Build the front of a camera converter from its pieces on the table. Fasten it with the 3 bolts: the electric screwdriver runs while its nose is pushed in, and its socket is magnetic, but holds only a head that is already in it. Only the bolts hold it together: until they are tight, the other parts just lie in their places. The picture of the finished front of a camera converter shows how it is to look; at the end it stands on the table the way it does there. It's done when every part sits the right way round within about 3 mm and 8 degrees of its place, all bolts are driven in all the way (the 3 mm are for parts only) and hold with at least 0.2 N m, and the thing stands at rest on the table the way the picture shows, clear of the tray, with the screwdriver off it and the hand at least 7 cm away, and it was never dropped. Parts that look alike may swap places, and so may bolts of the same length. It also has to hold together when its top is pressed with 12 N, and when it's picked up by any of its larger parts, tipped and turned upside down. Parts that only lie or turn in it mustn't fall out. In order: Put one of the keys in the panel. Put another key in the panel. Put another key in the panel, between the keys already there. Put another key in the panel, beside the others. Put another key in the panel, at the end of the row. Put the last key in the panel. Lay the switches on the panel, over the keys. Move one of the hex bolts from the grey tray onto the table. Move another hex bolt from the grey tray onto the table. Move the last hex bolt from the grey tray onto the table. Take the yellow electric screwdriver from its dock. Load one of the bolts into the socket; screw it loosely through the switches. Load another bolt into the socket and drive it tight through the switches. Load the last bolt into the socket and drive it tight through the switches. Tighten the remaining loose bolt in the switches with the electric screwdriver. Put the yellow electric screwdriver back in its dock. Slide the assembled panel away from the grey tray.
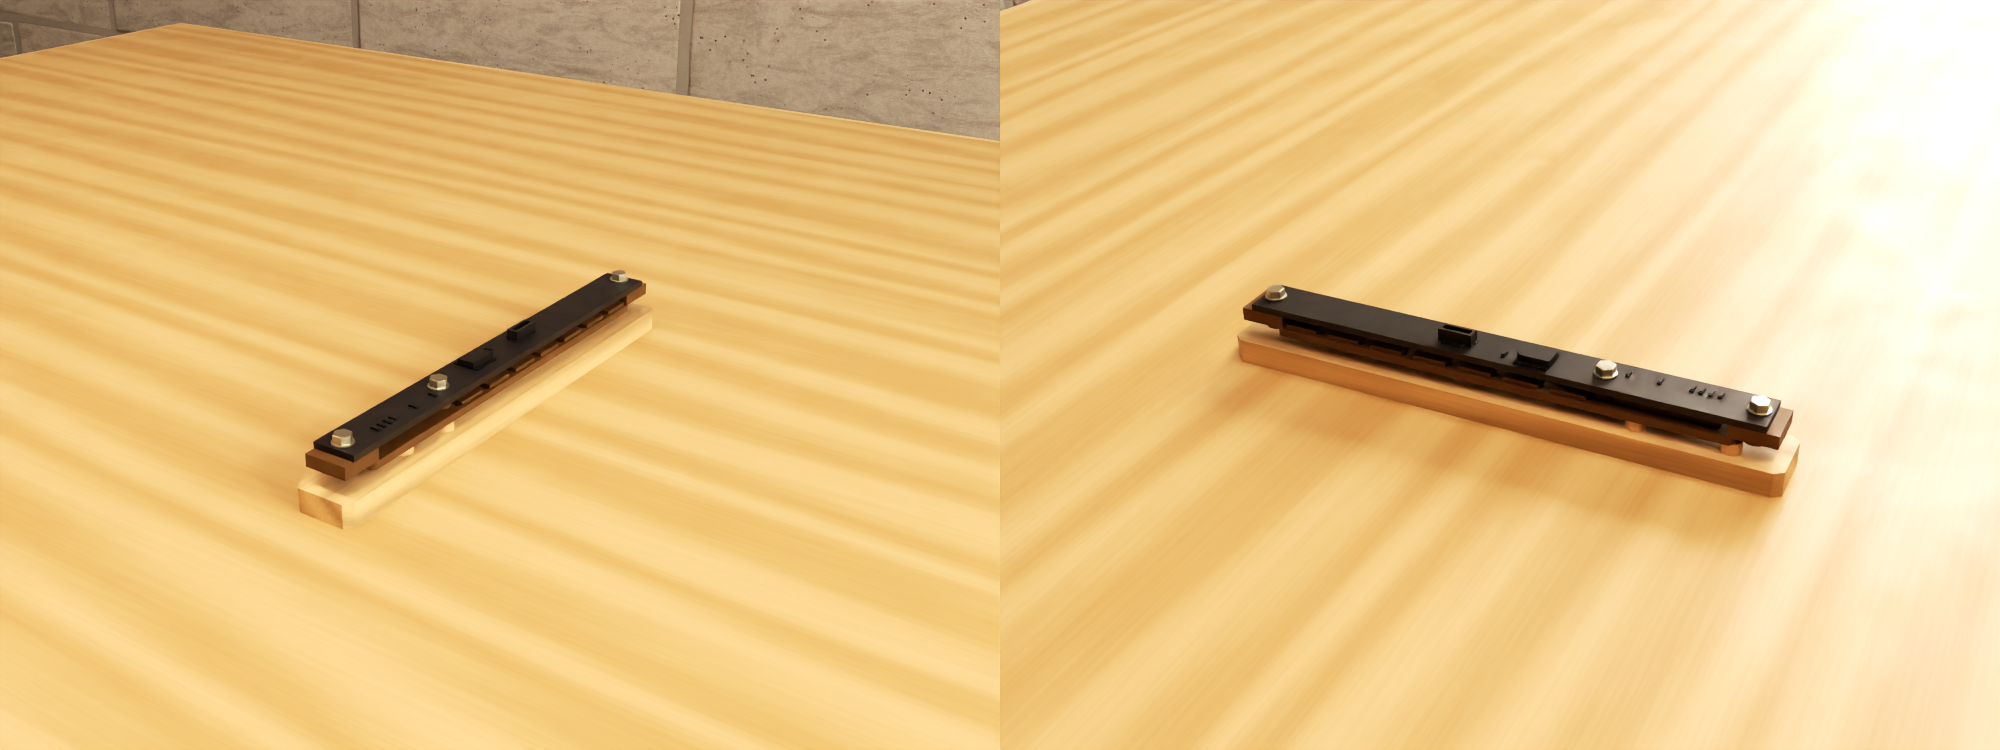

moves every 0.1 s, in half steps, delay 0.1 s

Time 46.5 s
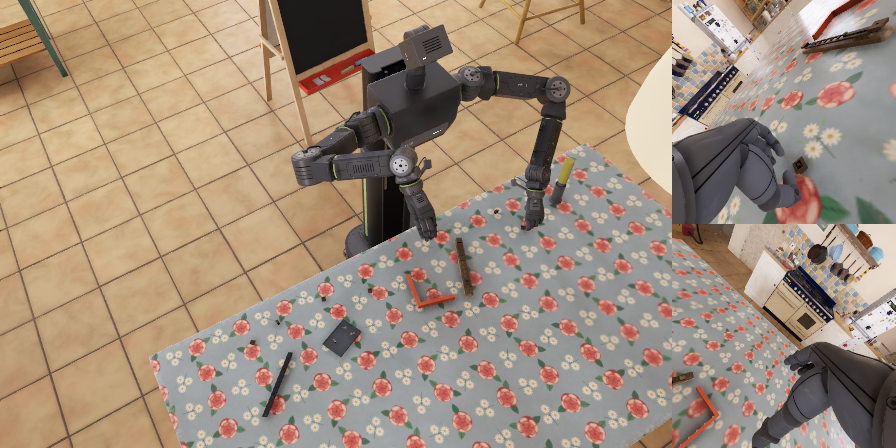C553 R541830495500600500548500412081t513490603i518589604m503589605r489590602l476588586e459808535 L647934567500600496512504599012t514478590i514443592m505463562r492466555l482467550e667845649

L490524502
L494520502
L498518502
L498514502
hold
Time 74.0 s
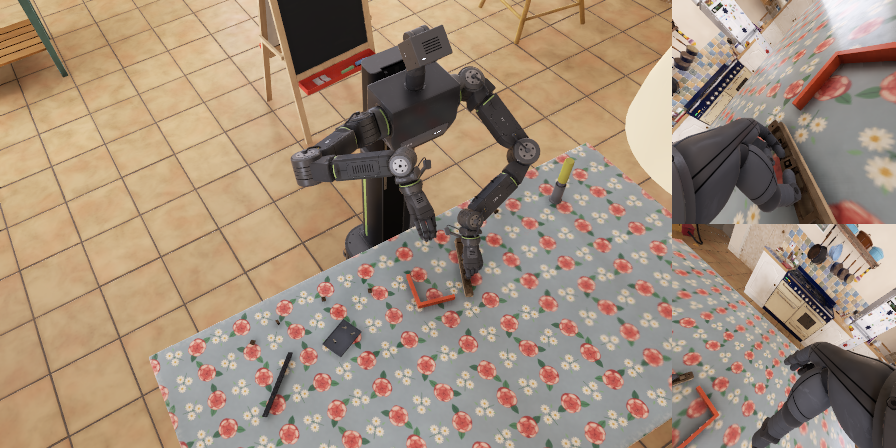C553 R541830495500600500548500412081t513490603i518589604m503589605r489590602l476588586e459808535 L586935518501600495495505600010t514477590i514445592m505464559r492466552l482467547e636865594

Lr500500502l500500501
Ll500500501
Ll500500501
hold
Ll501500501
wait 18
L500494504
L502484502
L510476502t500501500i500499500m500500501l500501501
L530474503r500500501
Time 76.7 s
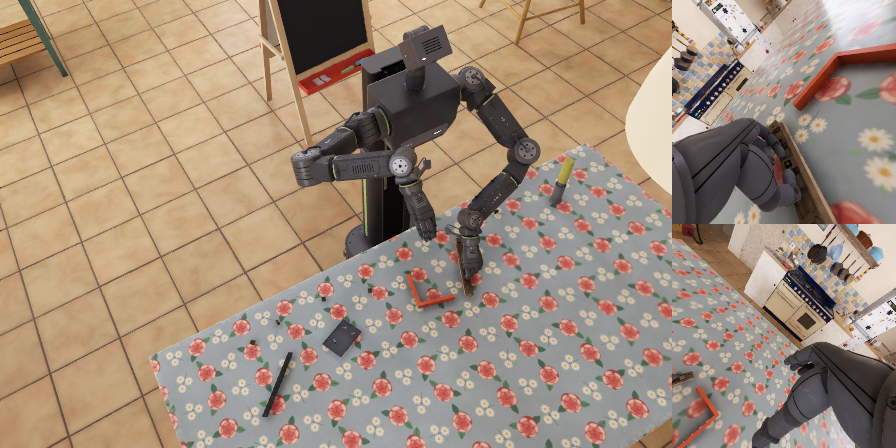C553 R541830495500600500548500412081t513490603i518589604m503589605r489590602l476588586e459808535 L586934518501600495495505600010t514477590i514445592m505463561r492466554l482467549e636865594

L548478506i500499500
L560482508m500500501
L562484508
L550488508e527480517
L534494505
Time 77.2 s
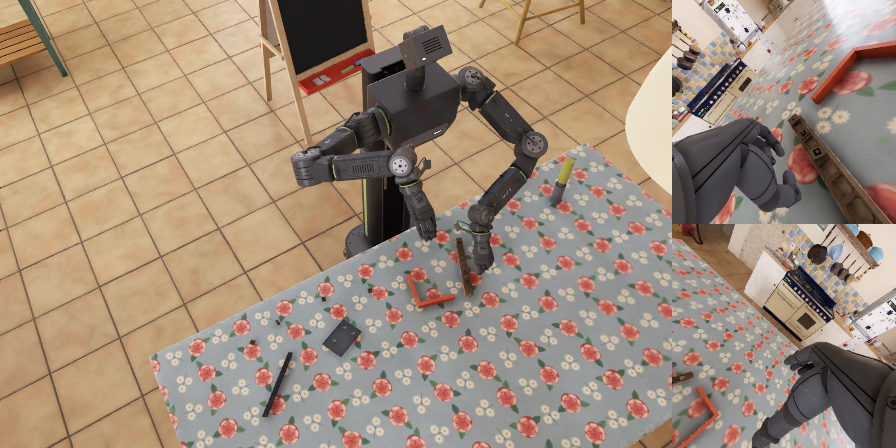C553 R541830495500600500548500413081t513490603i518589604m503589605r489590602l476588586e459808535 L596929519501600495495505600012t514478590i514444592m505464562r492466555l482468550e643861598

L518496505
L508498502
hold
hold
hold
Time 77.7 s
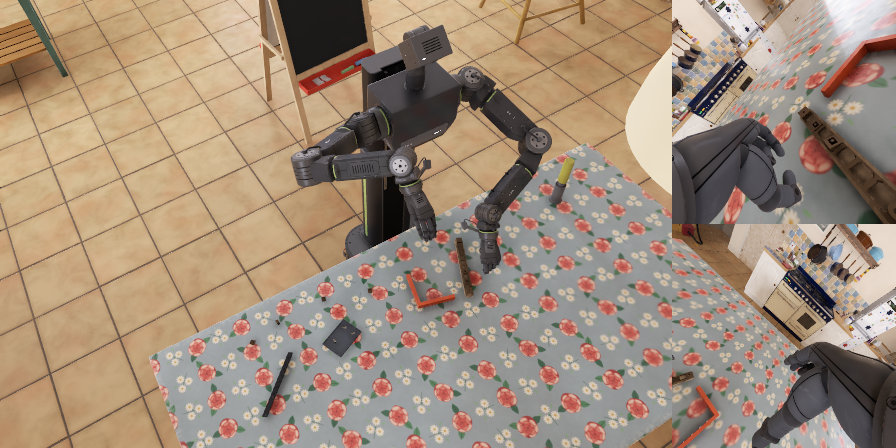C553 R541830495500600500548500412081t513490603i518589604m503589605r489590602l476588586e459808535 L600928519501600495495505600012t514478590i514444592m505464562r492466555l482468550e645859599

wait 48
L498500504
L486500508504500500500
L470502513512500500500
L453504518518502503500
L445508520522502503500
L453512516518502501500
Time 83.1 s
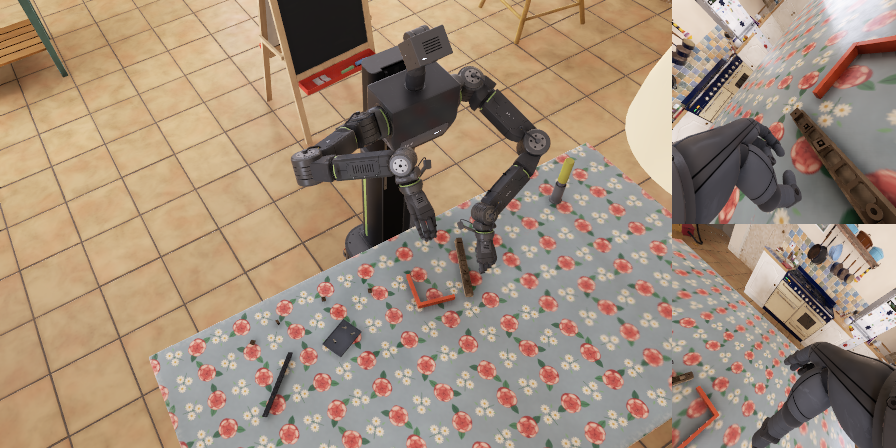C553 R541830495500600500548500412081t513490603i518589604m503589605r489590602l476588586e459808535 L596929521500600501495499600012t514478590i514444592m505464562r492466555l482468550e643859597

L470516513512500500500
L486518508
L494516506
L500510504
hold
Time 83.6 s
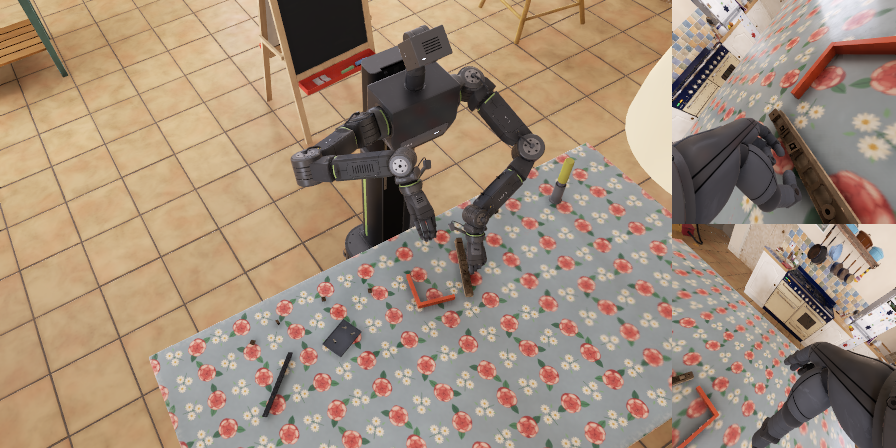C553 R541830495500600500548500412081t513490603i518589604m503589605r489590602l476588586e459808535 L589933523500600510495490599012t514478590i514444592m505464562r492466555l482468550e639861594

L500500502
L496498502
L494498502
L494498504
L496498504
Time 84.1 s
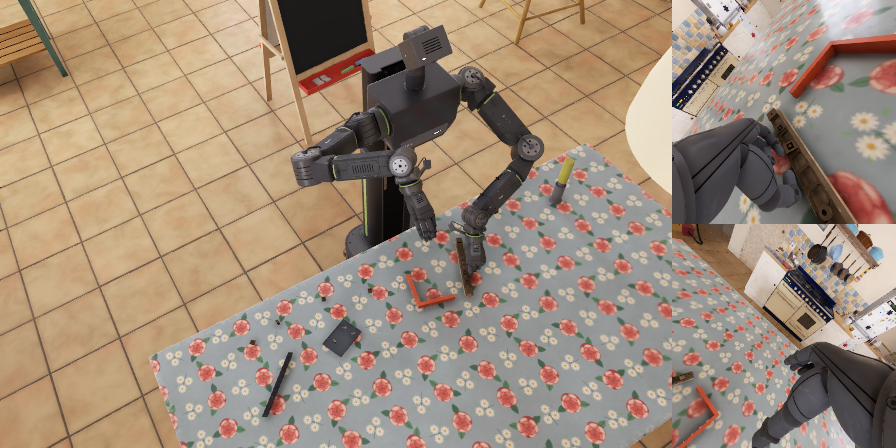C553 R541830495500600500548500412081t513490603i518589604m503589605r489590602l476588586e459808535 L589933523500600510495490599012t514478590i514444592m505464562r492466555l482468550e638862594

L498496502
L500490502
L502486502e502486496
L498488502
L492494502
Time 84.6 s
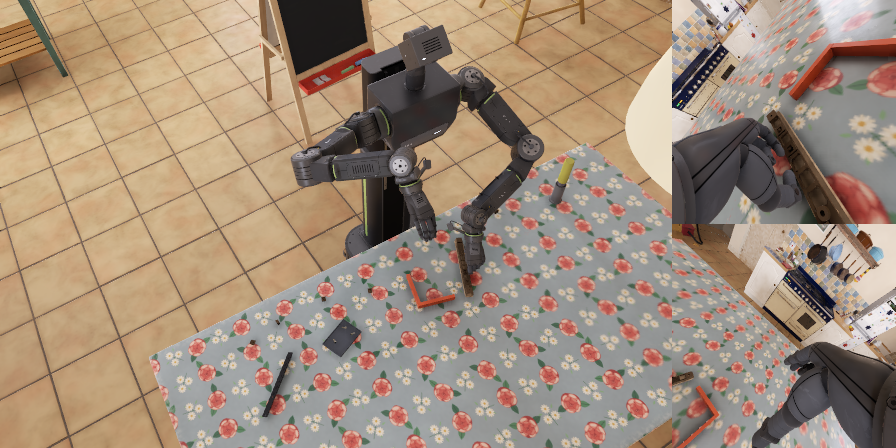C553 R541830495500600500548500413081t513490603i518589604m503589605r489590602l476588586e459808535 L588932524500600510495490599012t514478590i514444592m505464562r492466555l482468550e638861593

L492502504
L496506502
L500508502
L500508502
L502508502
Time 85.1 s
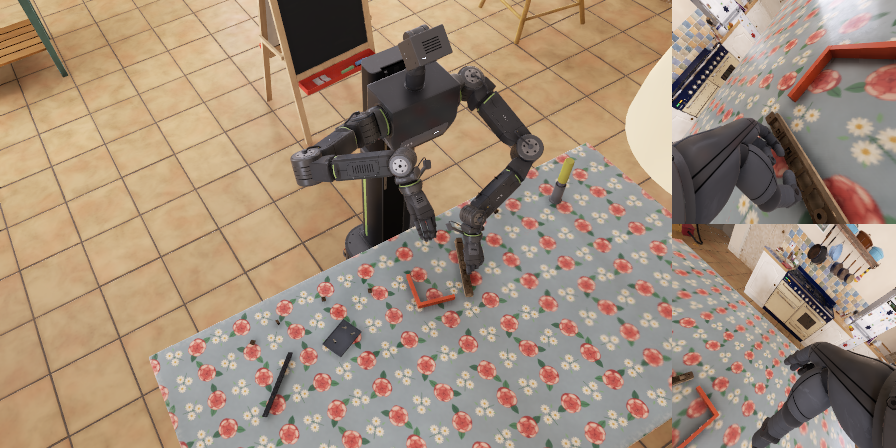C553 R541830495500600500548500412081t513490603i518589604m503589605r489590602l476588586e459808535 L587932523500600510495490599012t514478590i514444592m505464562r492466555l482468550e638861593

L502508502
L502506502
L500500502
L500490504
L500482504i500499500
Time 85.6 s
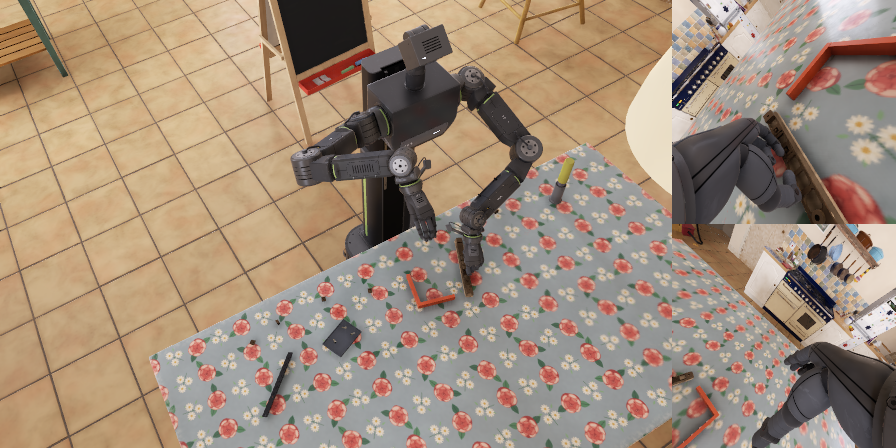C553 R541830495500600500548500412081t513490603i518589604m503589605r489590602l476588586e459808535 L587934523500600510495490599012t514478590i515444591m505464562r492466555l482468550e637862593

L502482504
L500488500498500500500
L500494494490500500500
L498498486482500499500
L501498480478500499500
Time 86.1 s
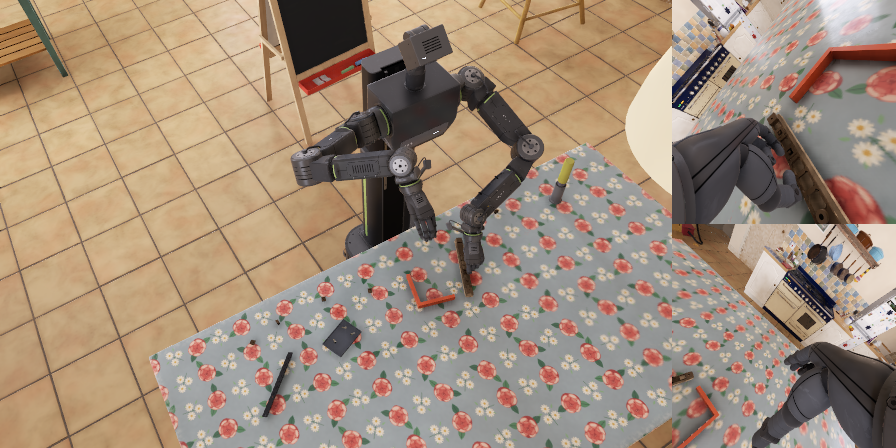C553 R541830495500600500548500412081t513490603i518589604m503589605r489590602l476588586e459808535 L587931523500600509495491599012t514478590i515443592m505464562r492466555l482468550e638861593

L501498480478500499500
L500498488484500499500
hold
hold
hold
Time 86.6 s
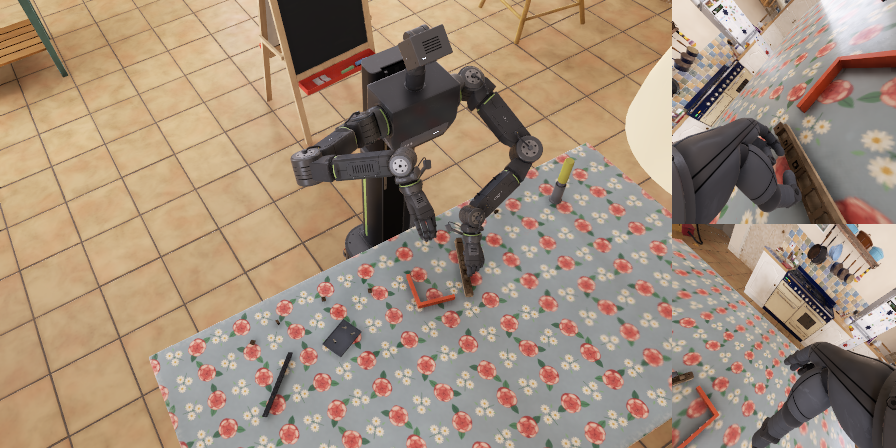C553 R541830495500600500548500412081t513490603i518589604m503589605r489590602l476588586e459808535 L587931519500600495495505600012t514478590i515443592m505464562r492466555l482468550e638864595

hold
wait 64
L502492502
L506480500
L518474493
L539482481e512478498
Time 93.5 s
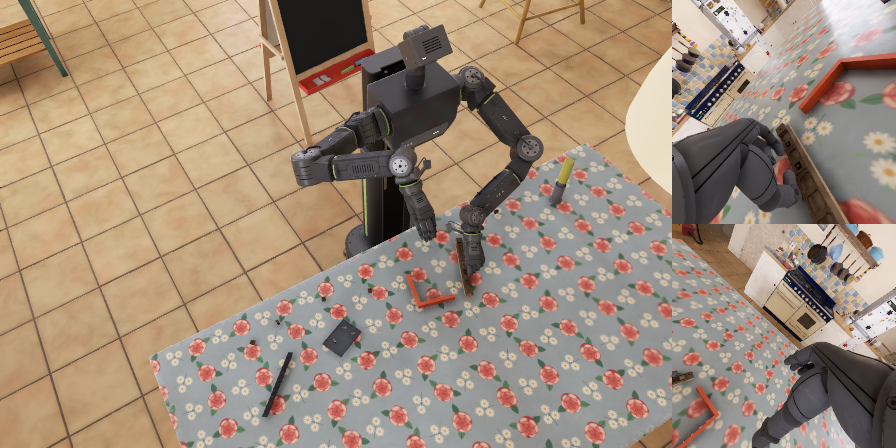C553 R541830495500600500548500412081t513490603i518589604m503589605r489590602l476588586e459808535 L588929519500600495495505600012t514478590i515443592m505464562r492466555l482468550e638863595

L551494474
L549500476
L537500481
L520498491
hold
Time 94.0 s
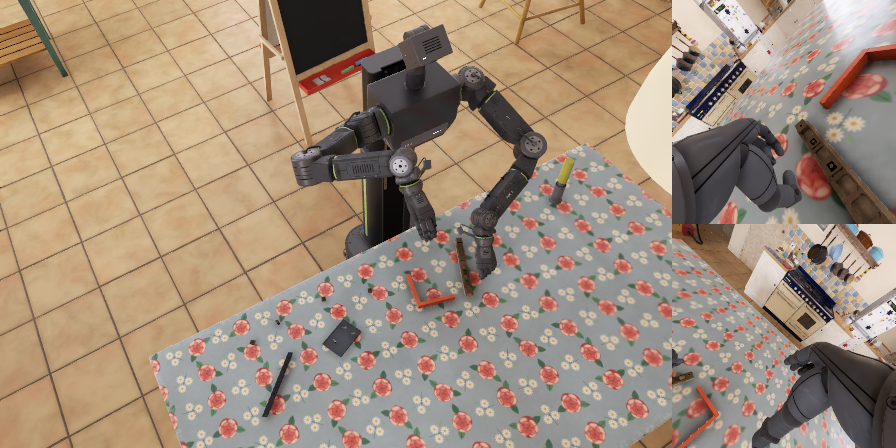C553 R541830495500600500548500412081t513490603i518589604m503589605r489590602l476588586e459808535 L597928513500600495496505600012t514478590i515443592m505464562r492466555l482468550e640860595

hold
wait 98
L502496504
L506482512
L511472528500496500500
L522478557500490500500
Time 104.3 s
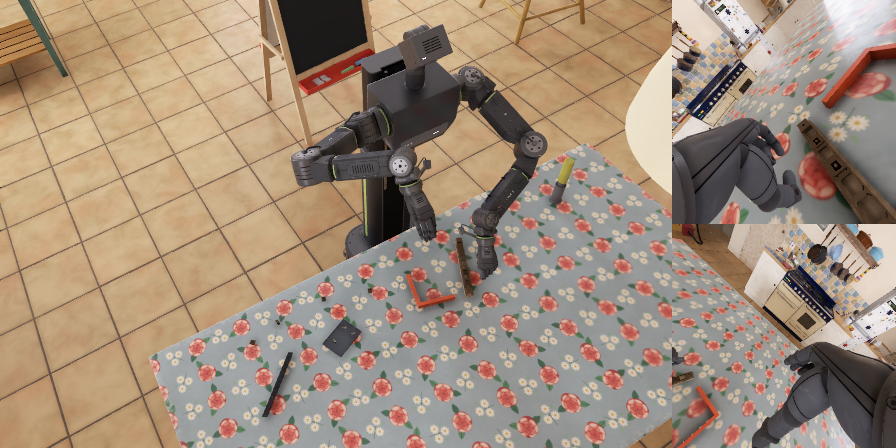C553 R541830495500600500548500412081t513490603i518589604m503589605r489590602l476588586e459808535 L597927514500600495496505600012t514478590i515443592m505464562r492466555l482468550e641859595

L531490585500486500500e548498554
L537498605500482500500
L540502615500480500500
L544504618500480500500
L546504616502480500500e545500588
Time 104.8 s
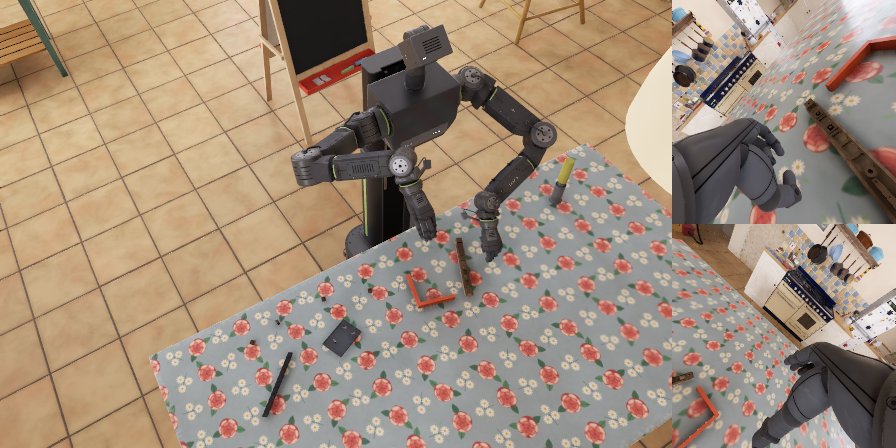C553 R541830495500600500548500413081t513490603i518589604m503589605r489590602l476588586e459808535 L604925531501600494485506599012t514478590i515443592m505464562r492466555l482468550e652859608

L546504616502480500500
L544506616502480500500
L544506616502478500500e531494593
L546504616502478500500
L548504616502478500500
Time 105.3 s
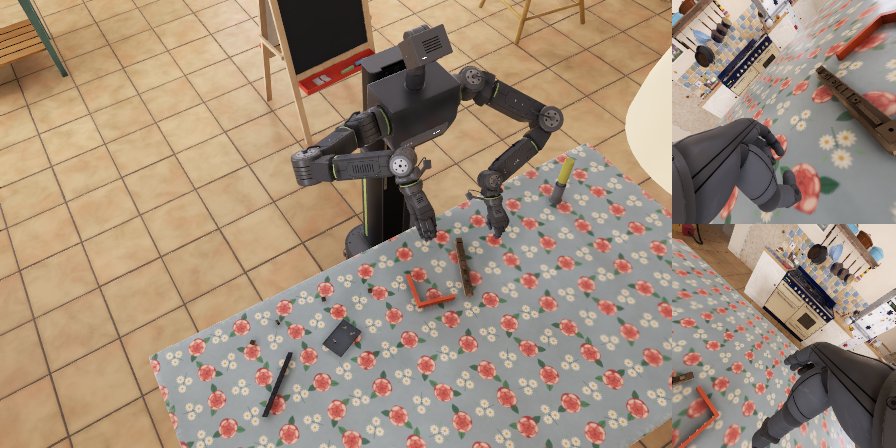C553 R541830495500600500548500413081t513490603i518589604m503589605r489590602l476588586e459808535 L614926556502600494470506595012t514478590i515443592m505464562r492466555l482468550e661859629

L546504616500480500500
L542504611500482500500
L537502601500484500500
L527500577502486500500
L518500555
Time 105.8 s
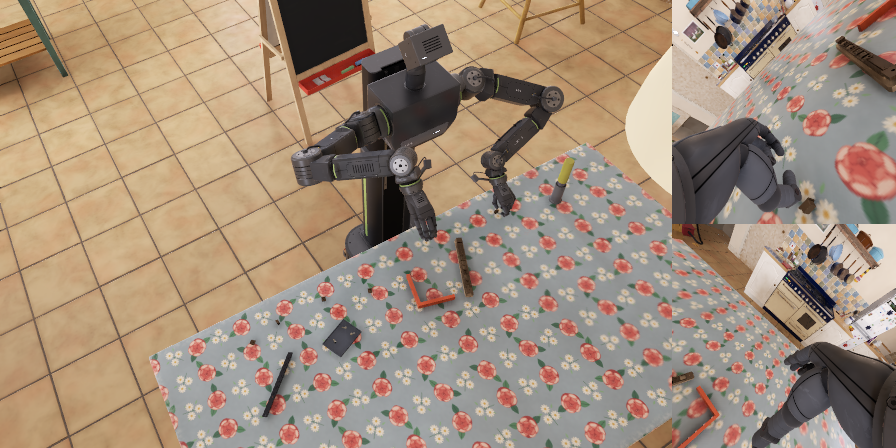C553 R541830495500600500548500413081t513490603i518589604m503589605r489590602l476588586e459808535 L624926580502600494456506590012t514478590i515443592m505464562r492466555l482468550e665855652

L511500534502494500500
L507500522
L504500512
hold
hold
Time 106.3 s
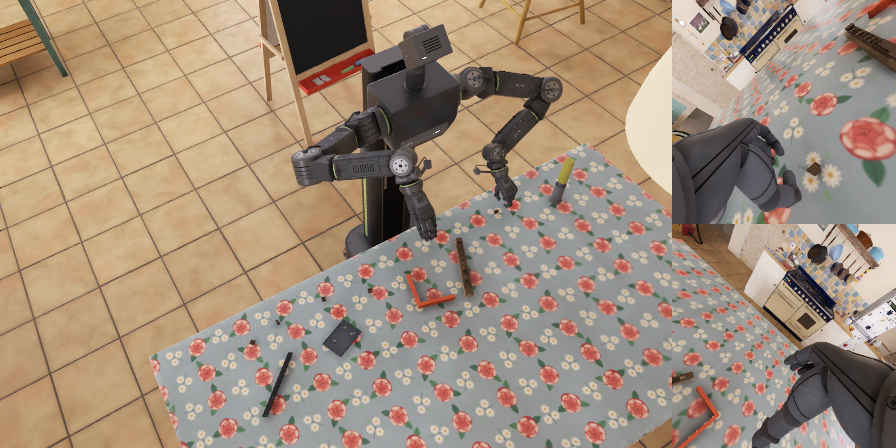C553 R541830495500600500548500413081t513490603i518589604m503589605r489590602l476588586e459808535 L627926588502600495452505587012t514478590i515443592m505464562r492466555l482468550e665852659

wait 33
L496498502500502498500
L494498502
Le502498492
hold
hold
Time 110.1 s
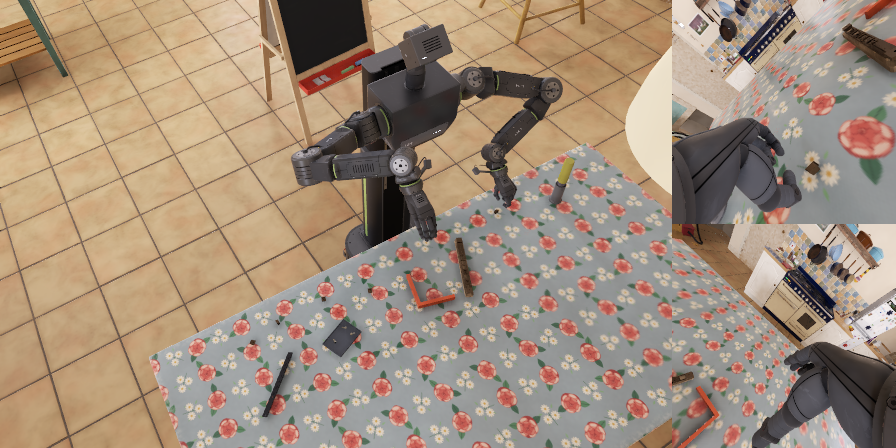C553 R541830495500600500548500412081t513490603i518589604m503589605r489590602l476588586e459808535 L627926588503600496453505588012t514478590i515443592m505464562r492466555l482468550e665852659

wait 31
L498500502498502500500
L498500502498506500500
L500500502500512500500
L500500502500520500500
L498500502500528500500
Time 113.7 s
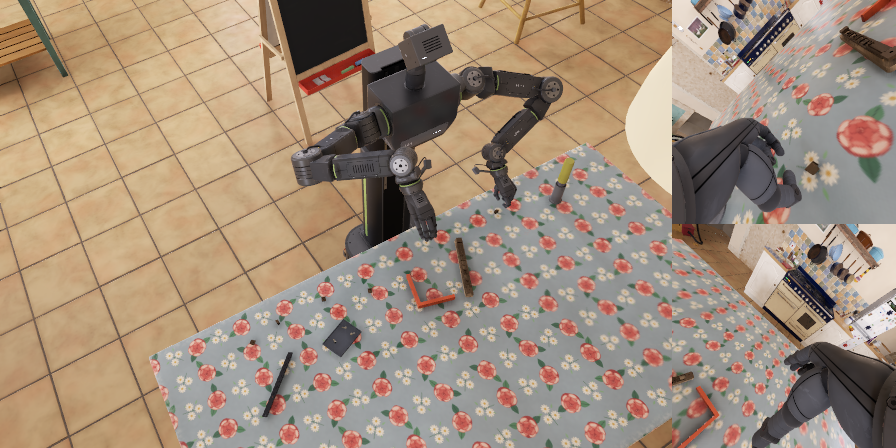C553 R541830495500600500548500412081t513490603i518589604m503589605r489590602l476588586e459808535 L627926588503600495456506589012t514478590i515443592m505464562r492466555l482468550e665852659

L496502502500542500500
L496504500500552500500
L496504500500560500500
L498504500500564500500
L498504502500566502500
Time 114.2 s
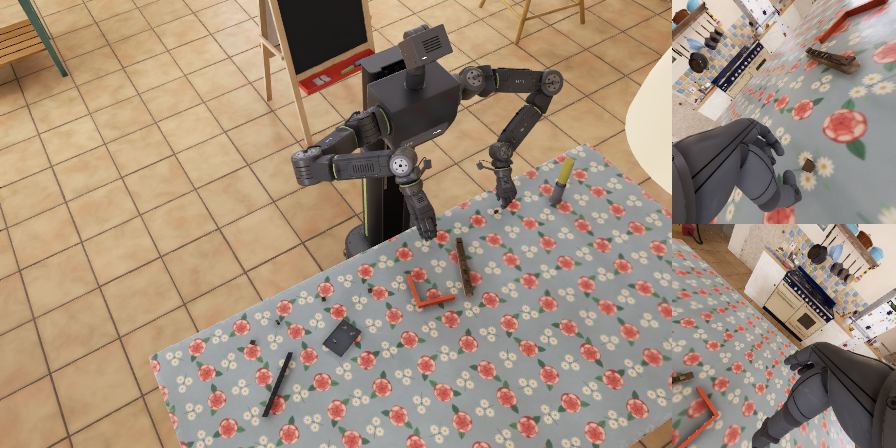C553 R541830495500600500548500412081t513490603i518589604m503589605r489590602l476588586e459808535 L626927588502600495486505599012t514478590i515443592m505464562r492466555l482468550e665847664

L496504502500566502500
L496504502500566502500e509472482
L496504500500566502500
L494504498500566502500e518456439
L496504498500562500500e517446421
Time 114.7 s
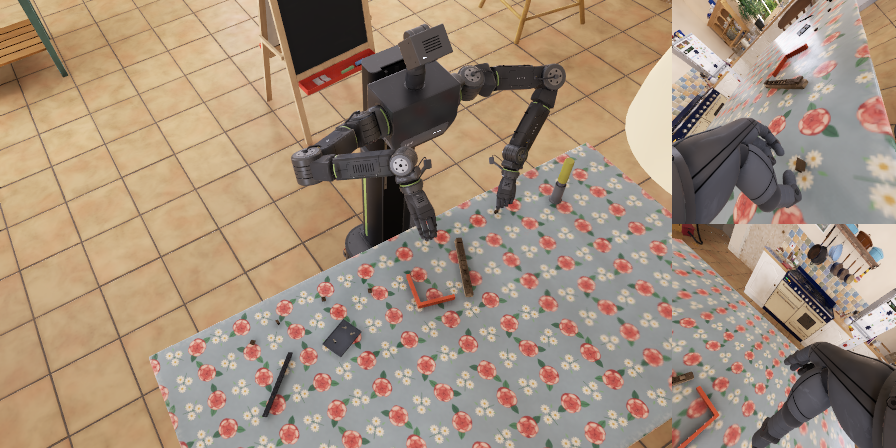C553 R541830495500600500548500412081t513490603i518589604m503589605r489590602l476588586e459808535 L625929589498600496537505593012t514478590i515443592m505464562r492466555l482468550e666841663

L502502500500552498500e512454428
L504502500500540498500
L502502500500532498500e503496476
Re502496500 L496500500500530500500
L494502500500540502500
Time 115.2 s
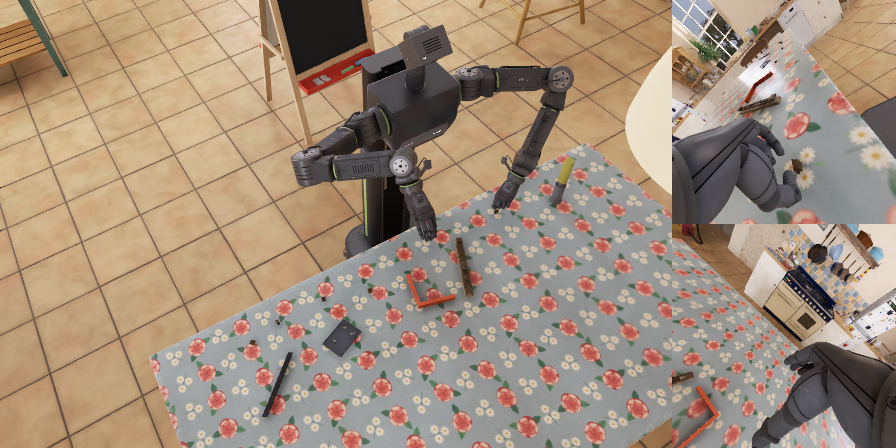C553 R541830495500600500548500413081t513490603i518589604m503589605r489590602l476588586e459808535 L625930588497600497569504573012t514478590i515443592m505464562r492466555l482468550e668834651

L494502502500552502500e496542506
L494504502500560502500
L496502500500564502500
L496504498500566500500
L494504500500566500500
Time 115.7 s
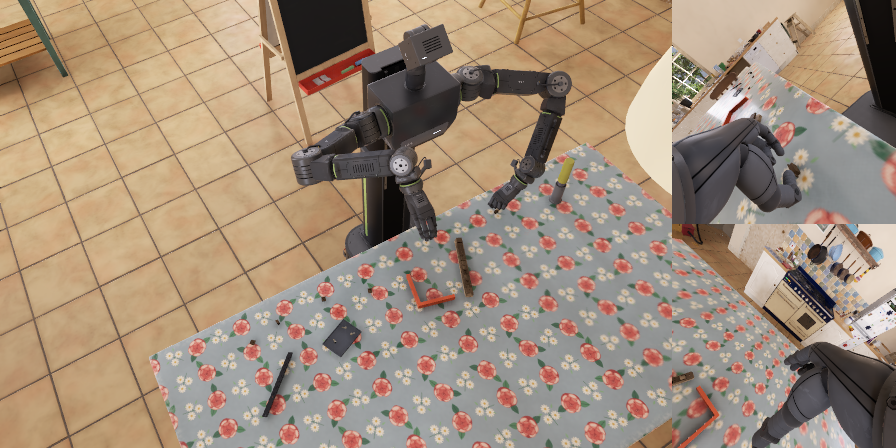C553 R541830495500600500548500412081t513490603i518589604m503589605r489590602l476588586e459808535 L624931588495600498591505541012t514478590i515443592m505464562r492466555l482468550e668841650

L494504500500566500500
L496504502500566500500
L498504502500566500500
L498504500500564500500e492506436
L496504500500564500500
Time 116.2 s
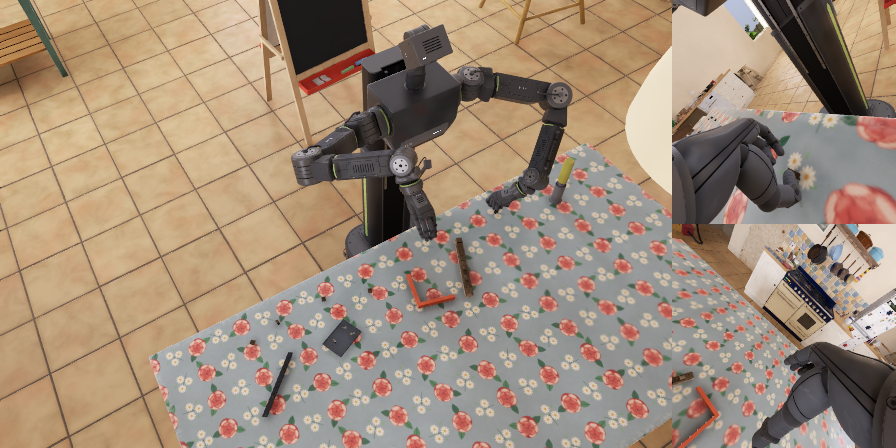C553 R541830495500600500548500412081t513490603i518589604m503589605r489590602l476588586e459808535 L623932588495600501599505491012t514478590i515443592m505464562r492466555l482468550e667844639

L496506500500564498500
L496504500500566498500
L496506502500566498500e480502435
L494504502502566500500e478496431
L494504502502566500500
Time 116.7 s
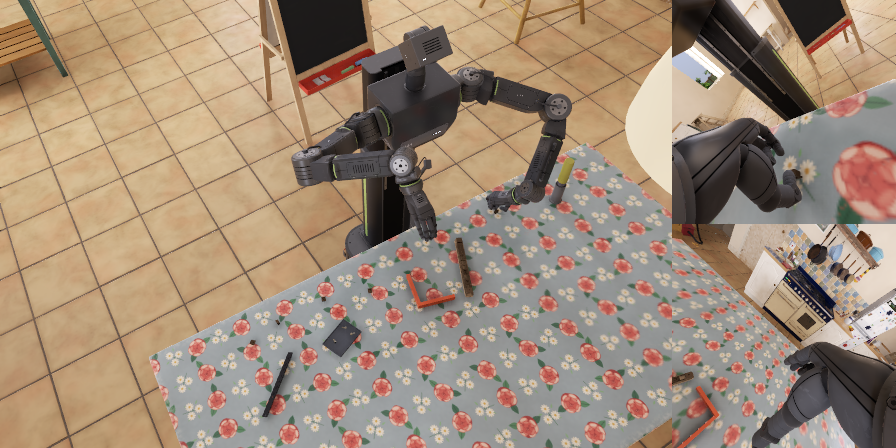C553 R541830495500600500548500412081t513490603i518589604m503589605r489590602l476588586e459808535 L623933588496600503583505444012t514478590i515443592m505464562r492466555l482468550e664846625

L496504500500562498500
L496504500500556498500e478498449
L498510502500542498500
L498520502
L498522506500508500500
